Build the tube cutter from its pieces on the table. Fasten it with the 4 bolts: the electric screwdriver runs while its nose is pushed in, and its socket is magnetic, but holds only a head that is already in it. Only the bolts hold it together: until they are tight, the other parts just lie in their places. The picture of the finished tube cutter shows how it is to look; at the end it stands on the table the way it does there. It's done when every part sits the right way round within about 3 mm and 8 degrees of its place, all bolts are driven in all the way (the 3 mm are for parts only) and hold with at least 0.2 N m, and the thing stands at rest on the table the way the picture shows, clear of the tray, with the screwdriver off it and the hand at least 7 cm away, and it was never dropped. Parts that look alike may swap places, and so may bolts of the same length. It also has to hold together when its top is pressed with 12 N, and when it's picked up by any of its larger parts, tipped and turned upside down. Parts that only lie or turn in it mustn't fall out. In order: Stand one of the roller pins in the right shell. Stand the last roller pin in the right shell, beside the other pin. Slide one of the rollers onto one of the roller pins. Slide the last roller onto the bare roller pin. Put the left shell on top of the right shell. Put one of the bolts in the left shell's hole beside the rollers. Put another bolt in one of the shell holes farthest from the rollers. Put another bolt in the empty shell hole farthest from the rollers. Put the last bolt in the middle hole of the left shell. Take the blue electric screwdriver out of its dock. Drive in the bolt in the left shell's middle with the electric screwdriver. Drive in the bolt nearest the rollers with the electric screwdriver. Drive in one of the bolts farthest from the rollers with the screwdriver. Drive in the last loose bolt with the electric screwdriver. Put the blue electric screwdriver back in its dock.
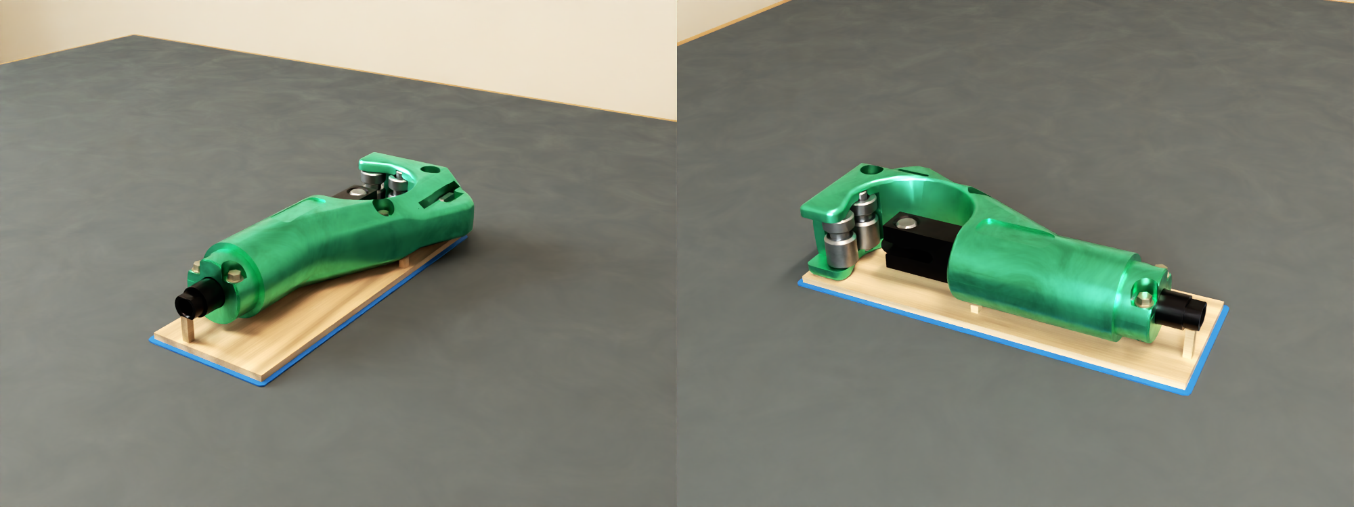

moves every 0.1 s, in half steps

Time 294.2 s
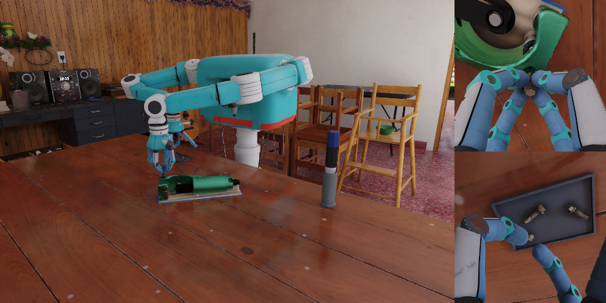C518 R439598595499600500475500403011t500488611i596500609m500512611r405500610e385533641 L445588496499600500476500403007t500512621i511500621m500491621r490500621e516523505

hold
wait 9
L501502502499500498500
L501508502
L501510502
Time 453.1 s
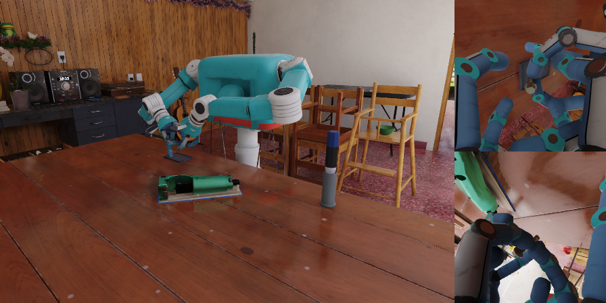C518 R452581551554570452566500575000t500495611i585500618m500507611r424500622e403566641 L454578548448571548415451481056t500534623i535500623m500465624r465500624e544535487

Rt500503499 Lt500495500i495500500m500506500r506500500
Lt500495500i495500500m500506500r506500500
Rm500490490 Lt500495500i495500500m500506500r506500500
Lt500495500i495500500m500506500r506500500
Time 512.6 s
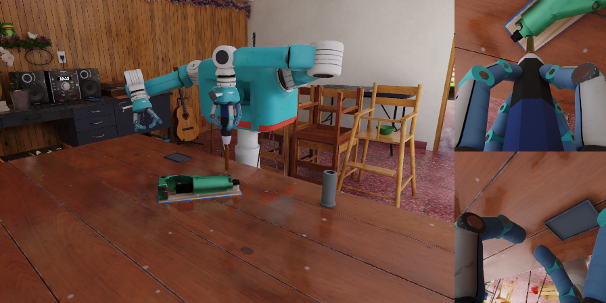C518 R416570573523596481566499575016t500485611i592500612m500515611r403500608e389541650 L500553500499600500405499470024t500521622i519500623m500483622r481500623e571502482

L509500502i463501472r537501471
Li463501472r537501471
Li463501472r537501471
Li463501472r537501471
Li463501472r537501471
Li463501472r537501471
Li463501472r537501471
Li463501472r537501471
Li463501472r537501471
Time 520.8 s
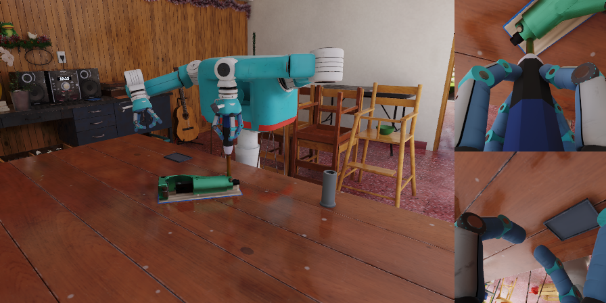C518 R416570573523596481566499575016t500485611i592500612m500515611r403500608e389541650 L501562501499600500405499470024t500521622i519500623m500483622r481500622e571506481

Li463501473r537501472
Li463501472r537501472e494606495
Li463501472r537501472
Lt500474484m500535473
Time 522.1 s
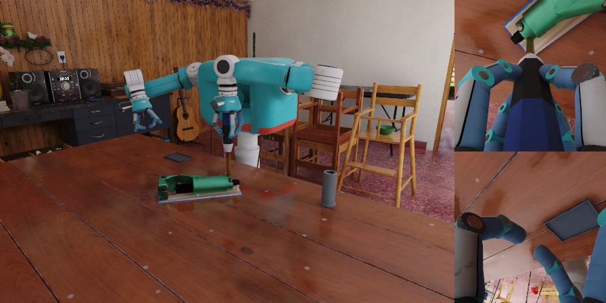C518 R416570573523596481566499575016t500485611i592500612m500515611r403500608e388542649 L500558500499600500405499470025t500521622i519500623m500483622r481500623e570518481

L504442493
L509458472
L510482464
L508502471
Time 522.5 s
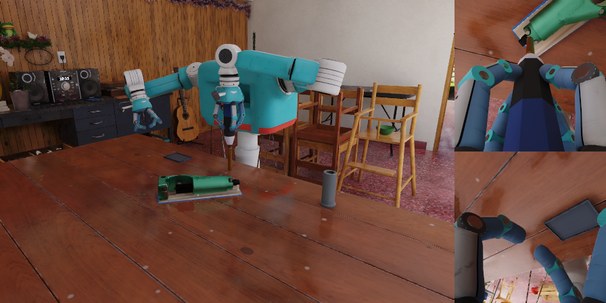C518 R416570573523596481566499575016t500485611i592500612m500515611r403500608e388542649 L502552494499600500405499470025t500521622i519500623m500483622r481500623e571514481

L506508484
hold
hold
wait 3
L501496502
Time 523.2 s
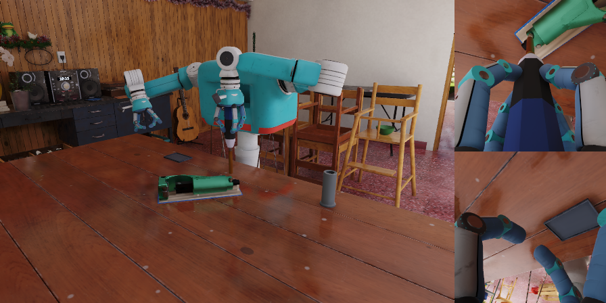C518 R416570573523596481566499575016t500485611i592500612m500515611r403500608e388542649 L502554493499600500405499470025t500521622i519500623m500483622r481500623e573515481

hold
hold
hold
hold
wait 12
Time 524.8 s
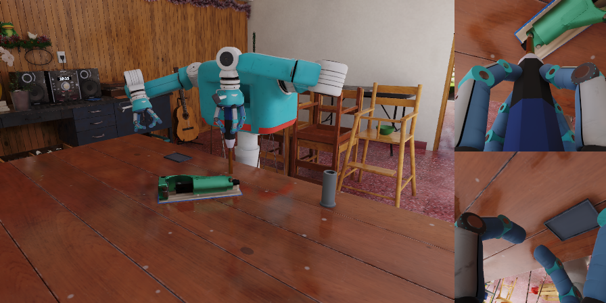C518 R416570573523596481566499575016t500485611i592500612m500515611r403500608e388542649 L502554493499600500405499470025t500521622i519500623m500483622r481500623e572515481

hold
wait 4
L501500502
L501508502
L501514504
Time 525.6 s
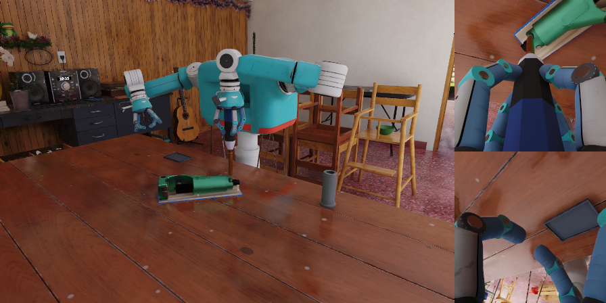C518 R416570573523596481566499575016t500485611i592500612m500515611r403500608e388542649 L502556493499600500405499470025t500521622i519500623m500483622r481500623e573516481

L501512502
L501506502
hold
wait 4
L502492499
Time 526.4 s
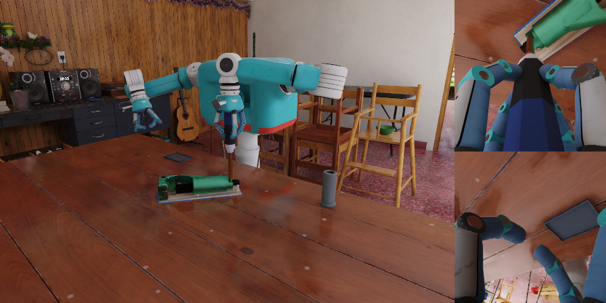C518 R416570573523596481566499575016t500485611i592500612m500515611r403500608e388542649 L502558493499600500405499470025t500521622i519500623m500483622r481500623e573517481

hold
Lr537500471
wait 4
L501498502
L501504502
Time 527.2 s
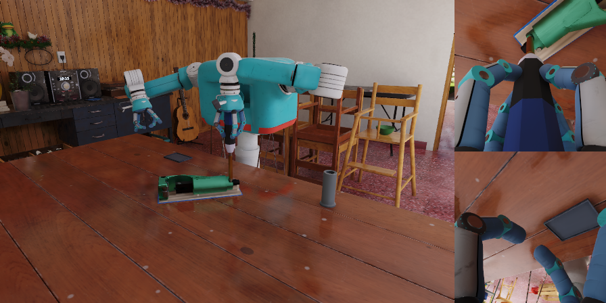C518 R416570573523596481566499575016t500485611i592500612m500515611r403500608e388542649 L502558493499600500405499470025t500521622i519500623m500483622r481500623e573517481

L501508502
L502508501
L502508501
L502508499
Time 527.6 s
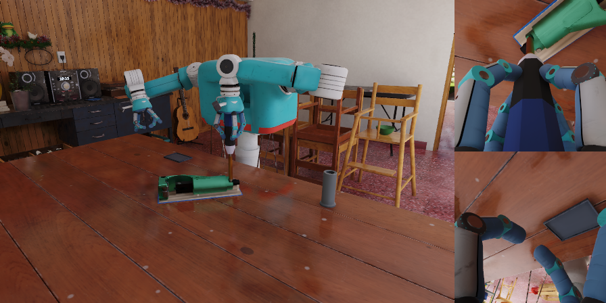C518 R416570573523596481566499575016t500485611i592500612m500515611r403500608e388542649 L502559493499600500405499470025t500521622i519500623m500483622r481500623e573517481

L502508499
L501504502
L501506502
L502508499
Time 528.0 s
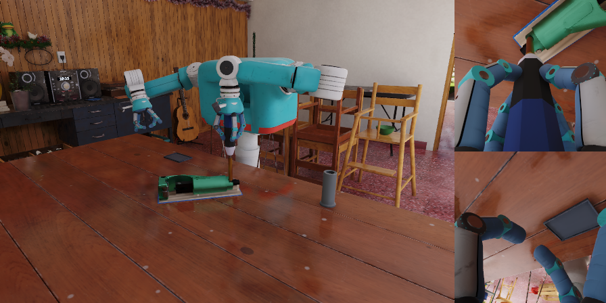C518 R416570573523596481566499575016t500485611i592500612m500515611r403500608e388542649 L502560493499600500405499470025t500521622i519500623m500483622r481500623e573518481

L502508501
L502508501
hold
L502508501
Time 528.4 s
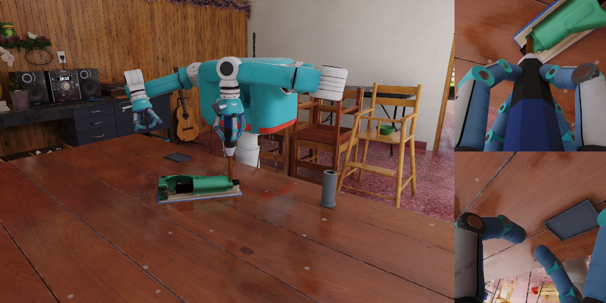C518 R416570573523596481566499575016t500485611i592500612m500515611r403500608e388542649 L502561493499600500405499470025t500521622i519500623m500483622r481500623e573518481

L502508501
L502510501
hold
hold
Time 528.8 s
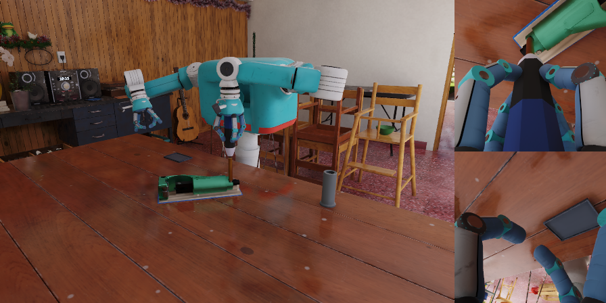C518 R416570573523596481566499575016t500485611i592500612m500515611r403500608e388542649 L502561493499600500405499470025t500521622i519500623m500483622r481500623e573518481

hold
L502510499
hold
Lm499535473
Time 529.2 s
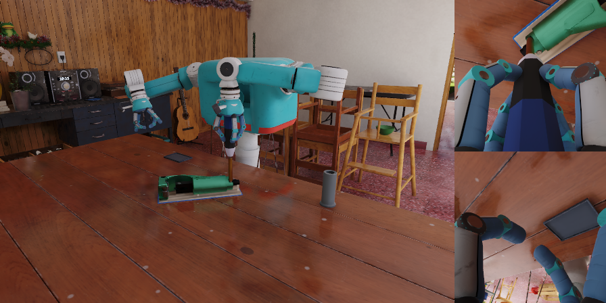C518 R416570573523596481566499575016t500485611i592500612m500515611r403500608e388542649 L502561493499600500405499470025t500521622i519500623m500483622r481500623e573519481

L501510502m499535473
Lm499535473
L502510501
hold
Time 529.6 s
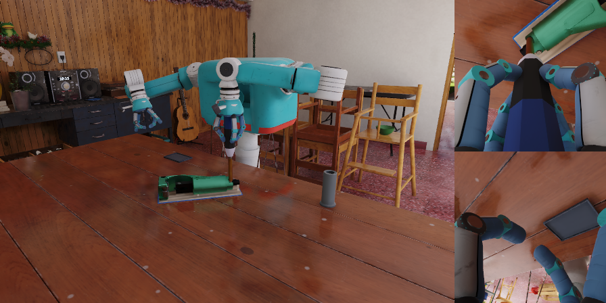C518 R416570573523596481566499575016t500485611i592500612m500515611r403500608e388542649 L502561493499600500405499470025t500521622i519500623m500483622r481500623e573519481

hold
hold
L502510499
hold
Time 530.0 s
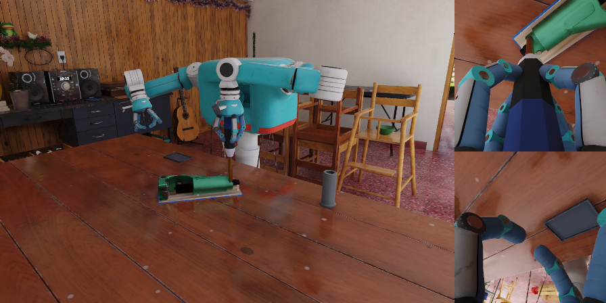C518 R416570573523596481566499575016t500485611i592500612m500515611r403500608e388542649 L502562493499600500405499470025t500521622i519500623m500483622r481500623e573519481

L502510501
Lm499535473
hold
hold
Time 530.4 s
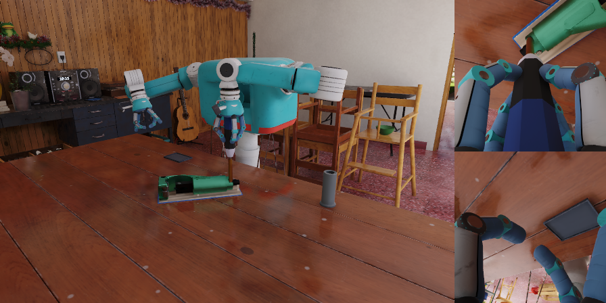C518 R416570573523596481566499575016t500485611i592500612m500515611r403500608e388542649 L502562493499600500405499470025t500521622i519500623m500483622r481500623e573519481

L502510501
hold
L502510499
hold
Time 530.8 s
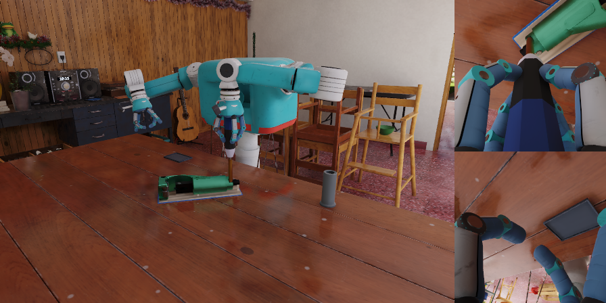C518 R416570573523596481566499575016t500485611i592500612m500515611r403500608e388542649 L502562493499600500405499470025t500521622i519500623m500483622r481500623e573519481

L502510501
hold
hold
L502510499
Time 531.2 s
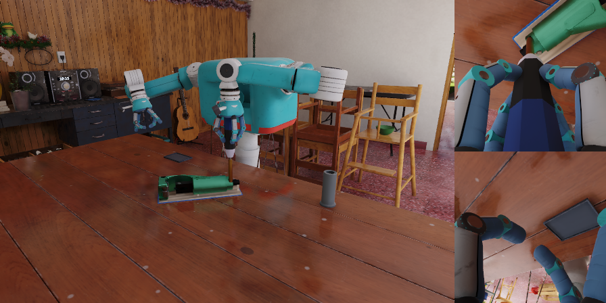C518 R416570573523596481566499575016t500485611i592500612m500515611r403500608e388542649 L502562493499600500405499470025t500521622i519500623m500483622r481500623e573519481

hold
L502510501
Lm499535474
Lm499535474
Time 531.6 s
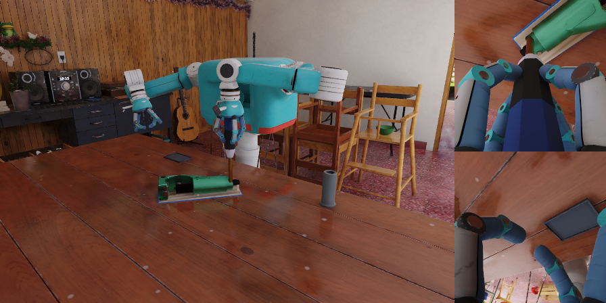C518 R416570573523596481566499575016t500485611i592500612m500515611r403500608e388542649 L502562493499600500405499470025t500521622i519500623m500483622r481500623e573519481

Lm499535474
hold
Lm499535474
Lm499535474
Lm499535474
Lm499535474
Lm499535474e494542502
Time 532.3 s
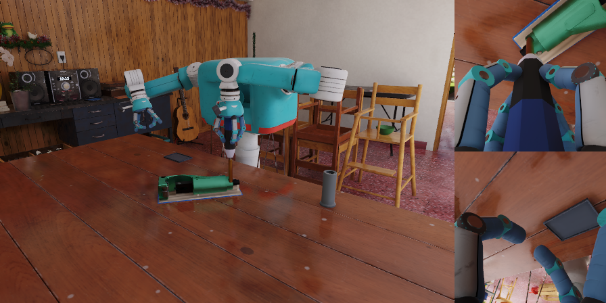C518 R416570573523596481566499575016t500485611i592500612m500515611r403500608e388542649 L502562493499600500405499470025t500521622i519500623m500483622r481500623e573519481

Lm499535474
Lm499535474
Lm499535474
Lm499535474
Lm499535474
Lm499535474
Lm499535474
Lm499535474
Lm499535474
Lm499535474
Lm499535474
Lm499535474
Lm499535474
Lm499535474
Lm499535474
Lm499535474
Lm499535474
Lm499535474
Lm499535474
Lm499535474
Lm499535474
Lm499535474
Lm499535473
Lm499535473
Lm499535473
Lm499535473
Lm499535473
Lm499535473
Lm499535473
Lm499535473
Lm499535473
Lm499535473
Lm499535473
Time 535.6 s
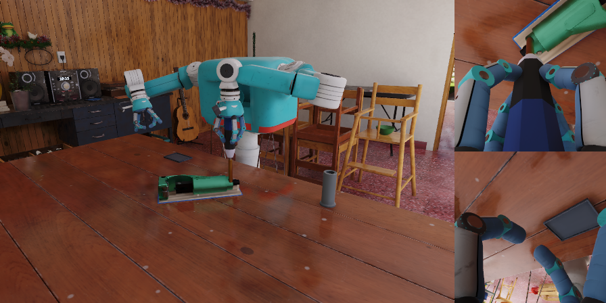C518 R416570573523596481566499575016t500485611i592500612m500515611r403500608e388542649 L502562493499600500405499470025t500521622i519500623m500483622r481500623e572524481

L501496502m499535473
L501478502m499535473e499478498
L502458499m499535473e502458499
L504436501m499535474e502444501
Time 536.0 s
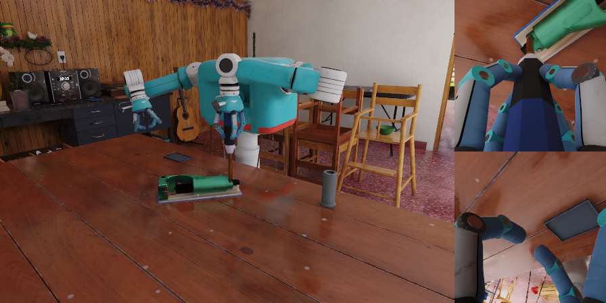C518 R416569573523596481566499575016t500485611i592500612m500515611r403500608e388542649 L502556493499600500405499470025t500521622i519500623m500483622r481500623e572519481

L509426502m499535474e505440503
Re498508499 L514434498m499535473
L533446490m499535473e529468506
L558462485m499535473
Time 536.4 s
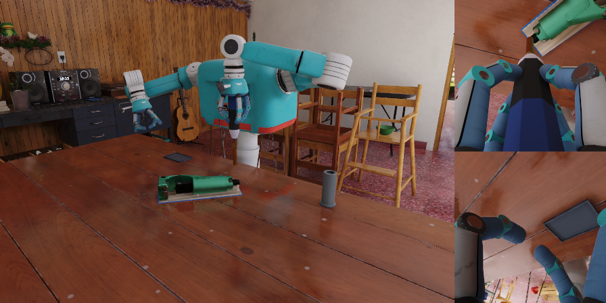C518 R416570573523596481566499575016t500485611i592500612m500515611r403500608e388542649 L507544491499600500405499470025t500521622i519500623m500483622r481500623e576510481

L577468479m499535474
L589484476m499535474
L590488472m499535474
L590488472m499535473
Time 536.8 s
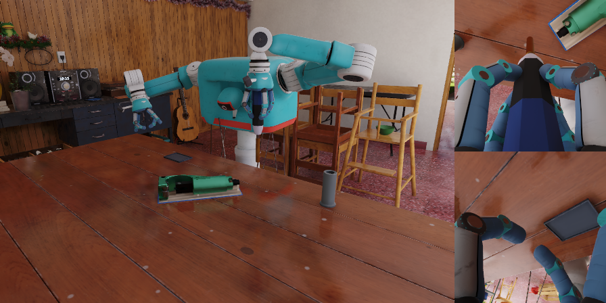C518 R416570573523596481566499575016t500485611i592500612m500515611r403500608e388542649 L526542485499600500405499470025t500521622i519500623m500483622r481500623e595505487

L590486474m499535473
L590484474m499535474
L592484473m499535474
L594484472m499535474
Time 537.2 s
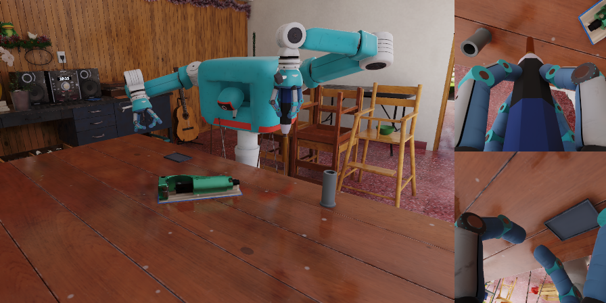C518 R416570573523596481566499575016t500485611i592500612m500515611r403500608e388542649 L547539479499600500405499470025t500521622i519500623m500483622r481500623e613497499

L594484472m499535473e557460573
L594486472m499535473
L594488472m499535474
L591488475m499535474
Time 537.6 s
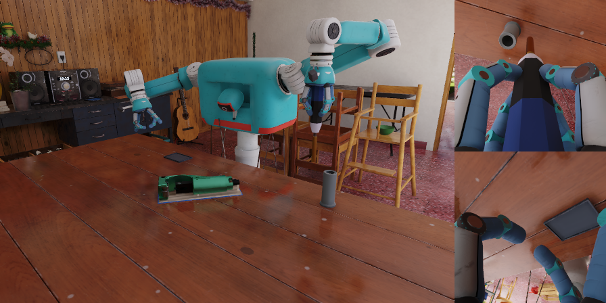C518 R416570573523596481566499575016t500485611i592500612m500515611r403500608e388542649 L567538473499600500405499470025t500521622i519500623m500483622r481500623e624488516

L572500483m499535474e519482542
L550512487m499535474
L529520492m499535474
L513522496m499535474
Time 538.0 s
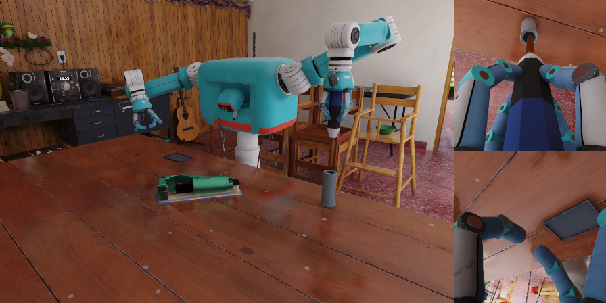C518 R416570573523596481566499575016t500485611i592500612m500515611r403500608e388542649 L577542470499600500405499470025t500521622i519500623m500483622r481500623e627485523

L502512501m499535474
Lm499535474
Lm499535474
Lm499535474
Lm499535474
Lm499535474
Lm499535474
Lm499535474
Lm499535474
Lm499535474
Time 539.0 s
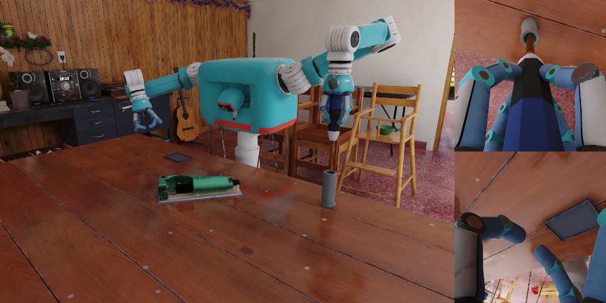C518 R416570573523596481566499575016t500485611i592500612m500515611r403500608e388542649 L577543470499600500405499470025t500521622i519500623m500483622r481500623e627485523

Lm499535474
Lm499535474
Lm499535474
Lm499535474
Lm499535474
Lm499535474
Lm499535474
Lm499535474
Lm499535474
L501496502m499535474
L501506504m499534474
L501518504m499534474
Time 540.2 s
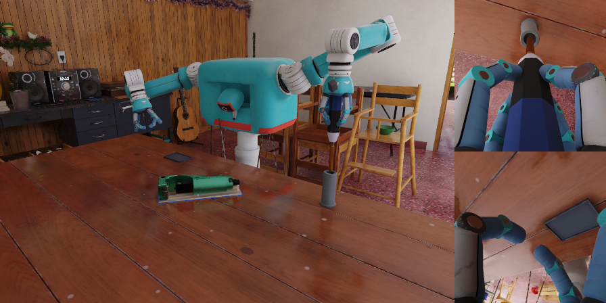C518 R416570573523596481566499575016t500485611i592500612m500515611r403500608e388542649 L577545470499600500405499470025t500521622i519500623m500483622r481500623e627485523

L501532504m499535474
L501546502m498535474
L499550502498500501500m498535474
L499550504m498534474
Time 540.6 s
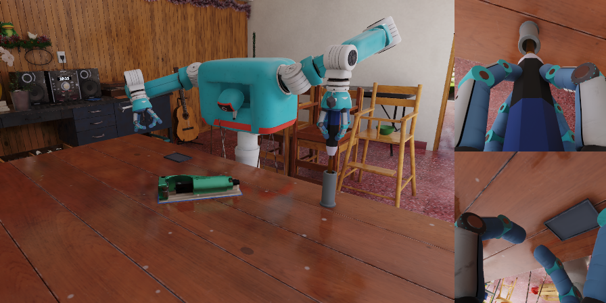C518 R416570573523596481566499575016t500485611i592500612m500515611r403500608e388542649 L576556470499600500405499470025t500521622i519500623m500483622r481500623e627485522

L501548504m498534474
L503546503m498534474
L502538501m498535474
L502528501m498535474
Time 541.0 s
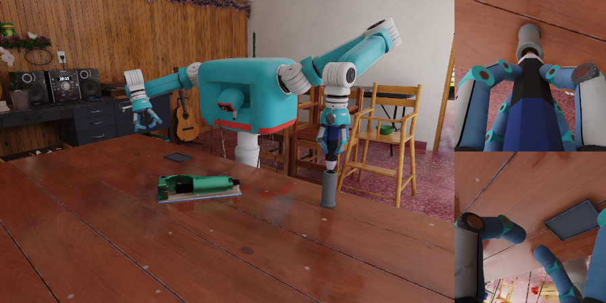C518 R416570573523596481566499575016t500485611i592500612m500515611r403500608e388542649 L577567471499600500405499470025t500521622i519500623m500483622r481500623e626487519

L502512501m498534474
Lm498534474
L501494502m498534474
Lm498534474
Lm498534474
L501496502m498534474
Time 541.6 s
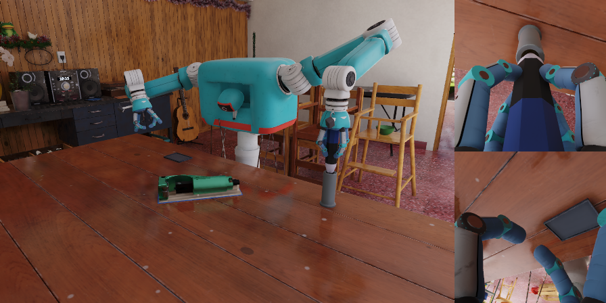C518 R416570573523596481566499575016t500485611i592500612m500515611r403500608e388542649 L577568471499600500405499470025t500521622i519500623m500483622r481500623e626487519

L502498501m498534474
L502502501m498534474
L501502502m498534474
L501502502i463501472m498534474
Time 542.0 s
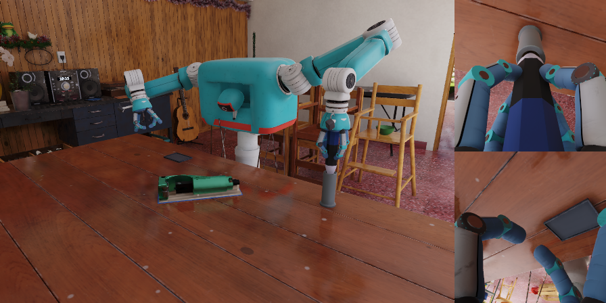C518 R416570573523596481566499575016t500485611i592500612m500515611r403500608e388542649 L577570471499600499405499470025t500521622i519500623m500483622r481500623e626487518

L501502502i463501472m498534474
L501502502i463501472m498534474
L501502504i463501472m498534474r537501471
L503502503i463501472m498534474r537501471
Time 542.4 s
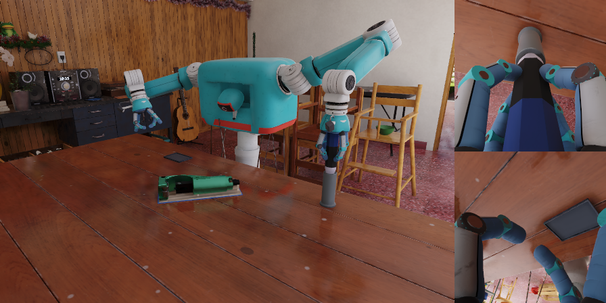C518 R416570573523596481566499575016t500485611i592500612m500515611r403500608e388542649 L577571471498600499405498470025t500521622i519500623m500483622r482500623e625488518

L501494502i463501472m498534474r537501471
Li463501472m498534474r537501471
Li463501472m498534474r537501471
Li463501472m498534474r537501471
Li463501472m498534474r537501471
Li463501472m498534474r537501471
L501496504t500478487i468501479m499529480r532501478
Lt500491496i486500494m499512494r514500494
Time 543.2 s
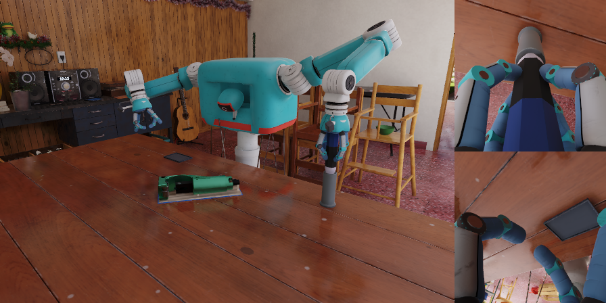C518 R416570573523596481566499575016t500485611i592500612m500515611r403500608e388542649 L577571471499600499405498470025t500521622i520500623m500483622r481500623e625488518

Lt500501500i501500500m500499500r499500500
Lt500502500i501500500m500498500r498500500
Lt500503500i502500500m500498500r497500500
Lt500503500i503500500m500497500r497500500
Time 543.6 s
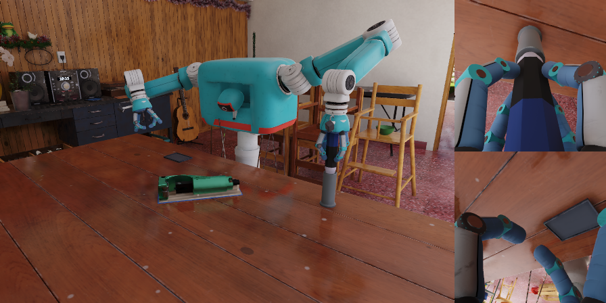C518 R416570573523596481566499575016t500485611i592500612m500515611r403500608e388542649 L577571471499600499405499470031t500525623i523500623m500480623r478500623e625488518

Lt500511500i513500499m500487500r488500500
Lt500513500i517500499m500483500r485500500
Lt500509500i512500500r487500500
Lt500504500m500492500
